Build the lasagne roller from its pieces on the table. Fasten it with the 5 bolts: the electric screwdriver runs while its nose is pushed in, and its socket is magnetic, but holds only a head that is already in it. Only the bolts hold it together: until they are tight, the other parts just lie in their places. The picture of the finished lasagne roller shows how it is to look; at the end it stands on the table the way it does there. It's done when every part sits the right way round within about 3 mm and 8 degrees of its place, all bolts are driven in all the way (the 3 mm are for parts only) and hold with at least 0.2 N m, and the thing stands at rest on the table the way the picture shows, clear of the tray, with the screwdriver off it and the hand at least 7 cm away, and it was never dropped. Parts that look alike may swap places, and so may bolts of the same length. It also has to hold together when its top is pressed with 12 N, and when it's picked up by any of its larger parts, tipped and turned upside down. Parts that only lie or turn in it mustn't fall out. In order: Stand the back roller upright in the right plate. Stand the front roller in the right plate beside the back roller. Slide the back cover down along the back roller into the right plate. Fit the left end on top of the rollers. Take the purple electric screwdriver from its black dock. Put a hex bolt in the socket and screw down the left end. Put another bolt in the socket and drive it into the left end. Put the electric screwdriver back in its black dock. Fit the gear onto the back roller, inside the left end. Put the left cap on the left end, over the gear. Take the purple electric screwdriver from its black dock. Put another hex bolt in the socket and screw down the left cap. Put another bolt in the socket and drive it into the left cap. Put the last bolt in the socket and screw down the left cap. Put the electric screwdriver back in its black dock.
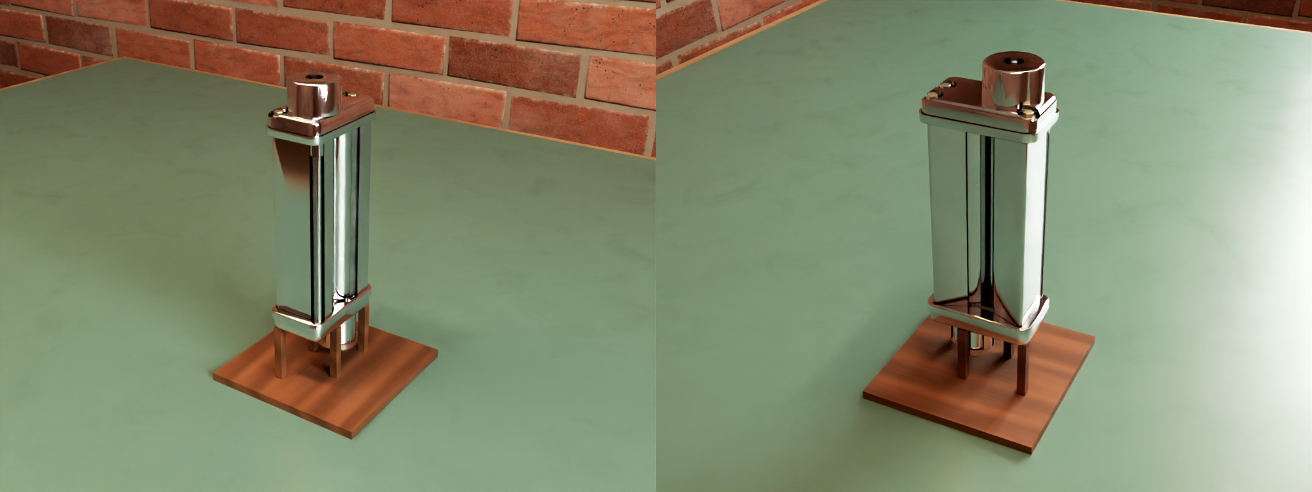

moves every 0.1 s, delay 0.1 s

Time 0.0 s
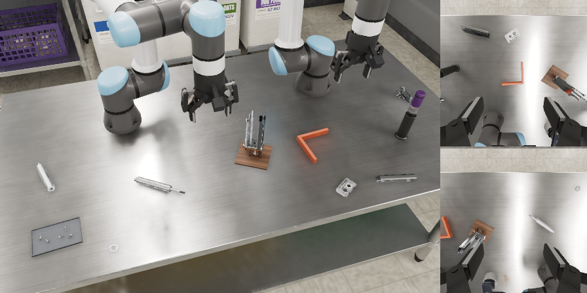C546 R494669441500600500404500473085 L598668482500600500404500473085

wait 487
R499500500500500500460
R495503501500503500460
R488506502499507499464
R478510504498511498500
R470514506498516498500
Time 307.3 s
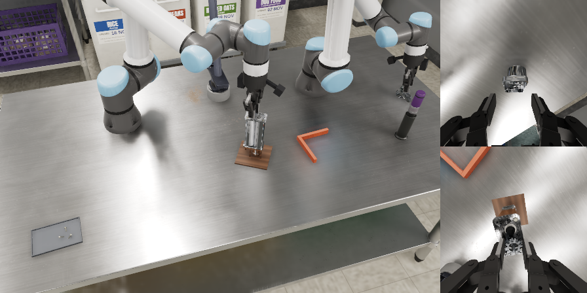C546 R528708491502600496456497410027 L698744573515598490557500582054

hold
R500502500
hold
R500501500
R500501500
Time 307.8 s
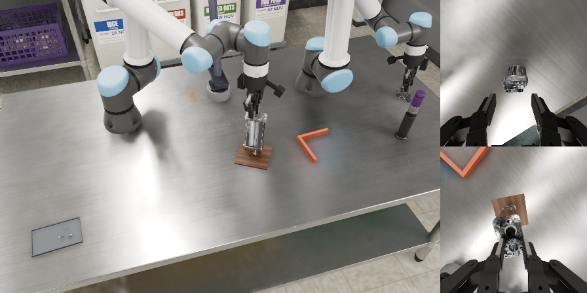C546 R528708491502600496456497410027 L698744573515598490557500582054

R500502500
R500502500
hold
R500501500
R500502500
R500502500
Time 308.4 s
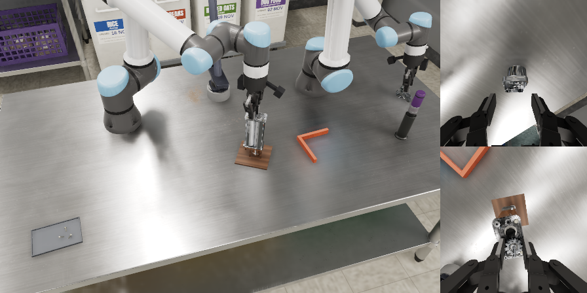C546 R528709491502600496456497410027 L698744573515598490557500582054

R500500500
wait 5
R500500500500500500506
hold
hold
hold
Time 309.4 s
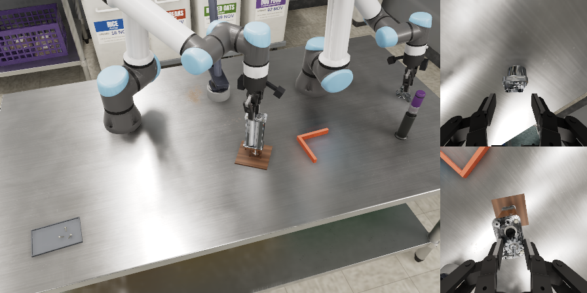C546 R528709491502600496456497410033 L698744573515598490557500582054

hold
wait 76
L501502500
L501505500
L502510499500501500500
L503514499
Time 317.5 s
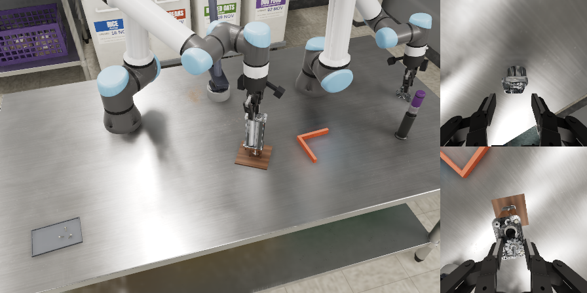C546 R528709491502600496456497410033 L698746573515598490557500582054

L503516499500501500500
L503517499
L502515499
L501511499
L501506499
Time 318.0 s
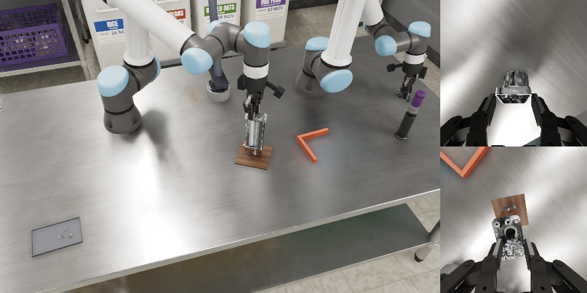C546 R528709491502600496456497410033 L699754572514599490558500582054

L501503500
hold
hold
L500500500500500500460
L500500500500500500460
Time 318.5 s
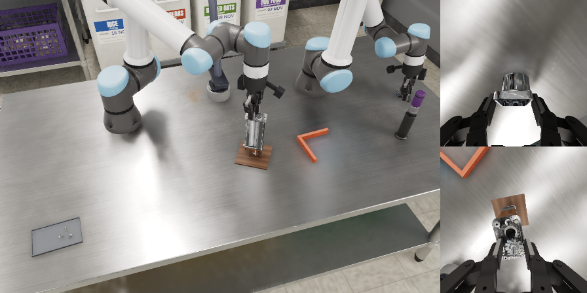C546 R528709491502600496456497410033 L700755572514598490558500582053

L500500500500500500460
L500500500500500500490
L500500500500500500490
L500500500500500500490
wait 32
R500499500 L500499500
R500497500 L500496500
R500492501 L500491500
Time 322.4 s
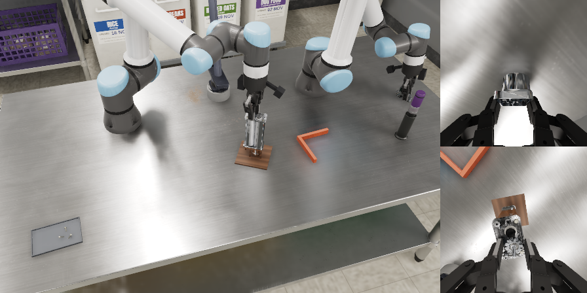C546 R528709491502600496456497410033 L700755572514598490558500582039

R499485501 L500482500
R499479501500501499500 L499473499500501500500
R497474501501502499500 L496468496500504501500
R494472500503505498515 L492468491500508501500
R489475499506510496500 L485472483500514501500
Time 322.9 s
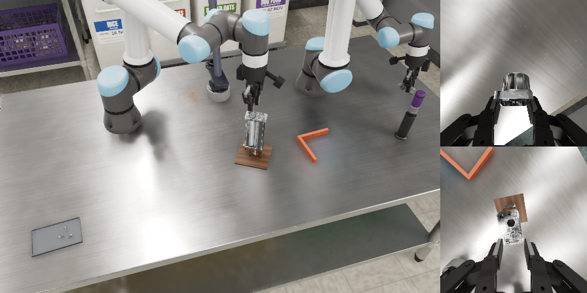C546 R527699491503600497454498411034 L699743571514598489561500579039

R485479498509515494500 L479477477499520502500
R483486496512520493500 L473483472498526502500
R482489493514523493500 L469487469497529502500
R484490491516524493500 L468488468497530501500
R486490489517524493500 L467488468496531501500
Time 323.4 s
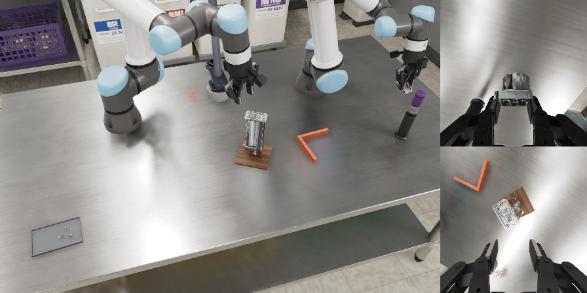C546 R519689489517598513428521434048 L685733557506598482589503545039

R490490487519523494500 L467489469496531501500
R492490486520523496500 L467489469495531500500
R495491485520523497500 L466489470494531500500
R497491483521522498500 L466488470493531499500
R498491482522521499500 L466488471492530498500
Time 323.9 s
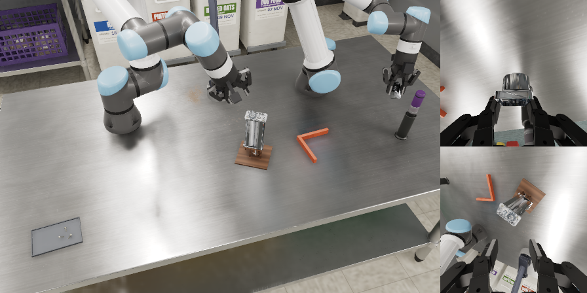C546 R514684482537587534412544483048 L666726540494596474599503489039

R500490481523520500500 L466488472492530498500
R503490481524519500500 L465488473491530498500
R506491480525518501500 L465488474490530497500
R508490478525517502500 L465489474489529496500
R510490476526515503500 L466489474489529496500
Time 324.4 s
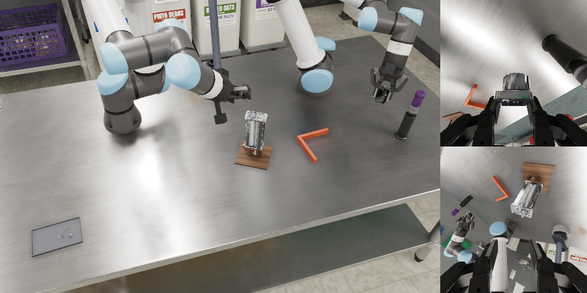C546 R515678471552568552415538536048 L648720526483592465578491438039

R514490475527514503500 L465489474489529495500
R517491476526513504500 L465488475488528495500
R519493480523511504500 L464489476487528494500
R519497485519508503500 L465489476486528494500
R518500493514505502500 L465489475485528493500
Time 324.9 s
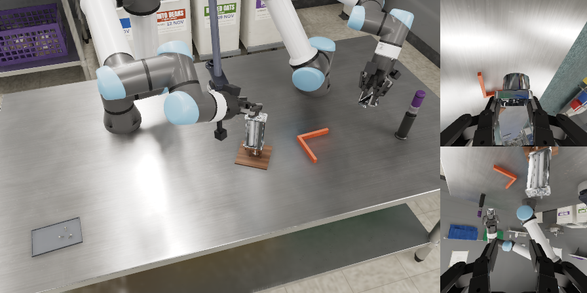C546 R524673459563545563426508567048 L628714512473587458534468412039

R515502499509503501500 L465488476484527493500
R510503503 L465488477484526492500
R506503504 L465488477484525492500
L464489478483525492500
R500500501 L464489478482525491500
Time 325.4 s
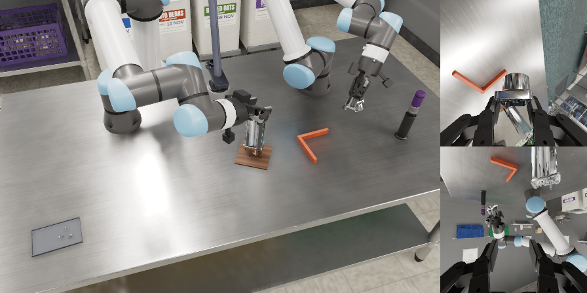C546 R530674459564539566429500570048 L609708500462579451484443420039

L464488479481524491500
L464488479481523490500
L465488480481522490500
L464488480480522490500
L463488481479521489500
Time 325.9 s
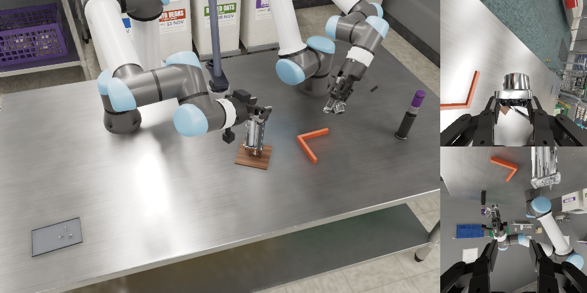C546 R529674459564539566429500570048 L590702488453569445443429458039

L463488482479521489500
L463488482478520489500
L464488482478519489500
L464488483477519488500
L463488484477518488500
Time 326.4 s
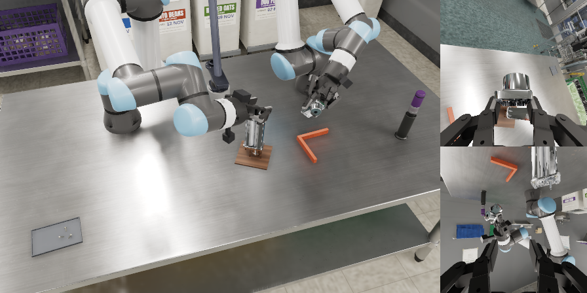C546 R529674459564539566429500570048 L570695479446558440422439511039

L462488485477517488500
L463488486476516487500
L463489486475516487500
L464489488476515488500
L468490490479513489500
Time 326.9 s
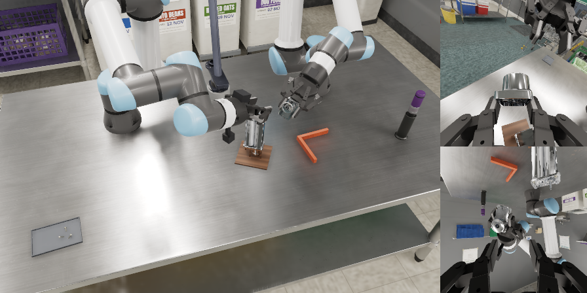C546 R529674459564539566429500570048 L550689471439546435421474556039

L474492492482510491500
L481495495487507494500
L488496497492505496500
L494498498496502498500
hold
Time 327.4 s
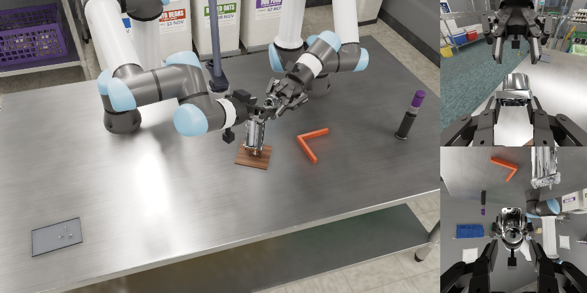C546 R529674459564539566429500570048 L539685468436538434428500570039

hold
hold
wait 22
R501501501
R503502503500500499500
R505503505
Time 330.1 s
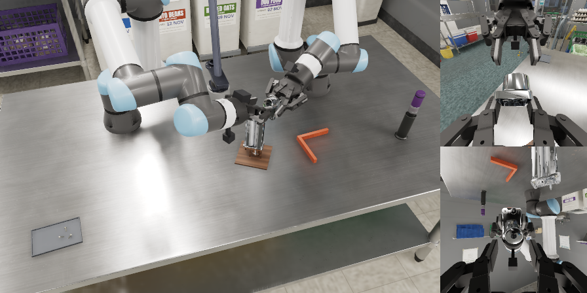C546 R530674459564539566429500570048 L539685467436538433428501570039

R506504506500499499500
R507505508
R508506509500500499500
R508505509
R506504507
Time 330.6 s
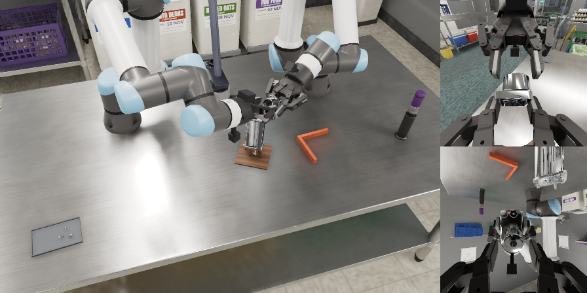C546 R534677463565538566428501569048 L539685467436538433428501570039

R505502505
R504502504
R503502503
hold
hold
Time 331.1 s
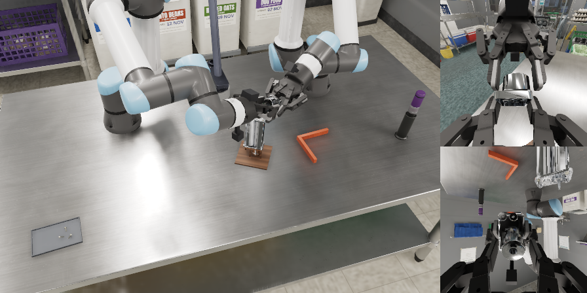C546 R536678466565538566428501569048 L539685467436538433428501569039

R500500500500500500460
R500500500500500500460
R500500501500500500460
hold
hold
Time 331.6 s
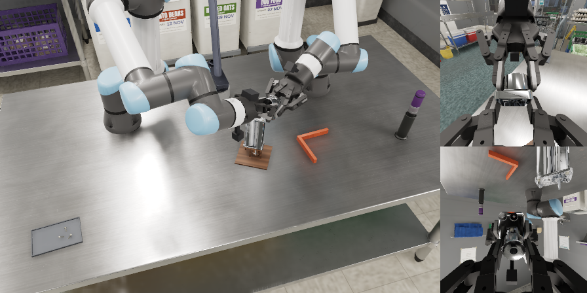C546 R536678466565538566428502570034 L539685468436538433428501570039

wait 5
L500500500500500500515
hold
R500500500
hold
hold
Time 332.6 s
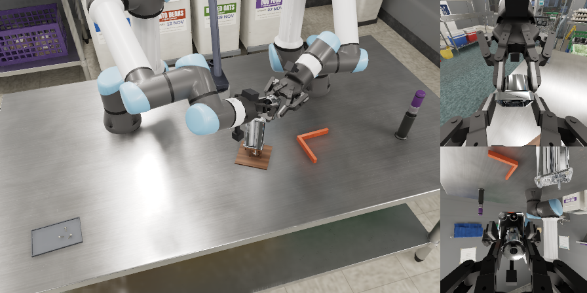C546 R536678466565538566428501569034 L539685468436538433428501570054

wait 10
L502499501
L504498503
R500500501498499499500 L508495508
R499501502494498498500 L513493513
R499503505489495497500 L518490518
